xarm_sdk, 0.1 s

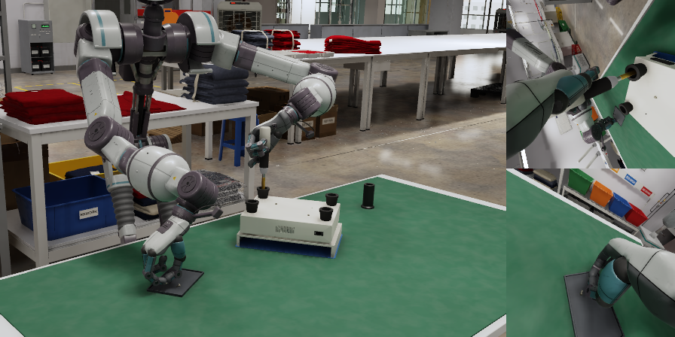R 925 -278 16, 7 0 -100, 10 -100 0, 0, tips 24 50 133, 28 66 135, 9 54 85. L 681 124 253, 67 -59 -45, 72 66 22, 0, tips 85 -118 97, 31 -51 99, 7 -52 90. Base. Camera 2296 -790 715, -84 47 -26, 48 88 3
right.set_servo_cartesian([925.4, -277.7, 15.8, 179.8, -4.2, 5.7])
right.set_gripper_position(0)
right.move_thumb(24.0, 49.9, 132.7)
right.move_index(27.7, 66.3, 134.8)
right.move_middle(8.9, 54.4, 84.7)
left.set_servo_cartesian([681.2, 124.2, 252.5, 154.3, 60.0, 109.8])
left.set_gripper_position(0)
left.move_thumb(84.8, -117.8, 97.4)
left.move_index(31.0, -50.7, 99.3)
left.move_middle(6.9, -51.6, 90.0)
base.move(0.0, 0.0, 0.0)

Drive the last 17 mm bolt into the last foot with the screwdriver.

right.set_servo_cartesian([912.9, -279.6, 26.8, 179.9, -4.1, 5.7])
right.set_gripper_position(4)
right.move_thumb(24.1, 50.1, 132.1)
right.move_index(27.7, 65.2, 134.3)
right.move_middle(8.9, 54.4, 84.6)
left.set_servo_cartesian([681.5, 123.5, 252.9, 154.0, 60.2, 109.7])
left.move_thumb(82.9, -118.3, 98.4)
left.move_index(31.5, -51.1, 93.1)
left.move_middle(7.6, -53.0, 83.5)
base.move(0.0, -0.1, 0.0)
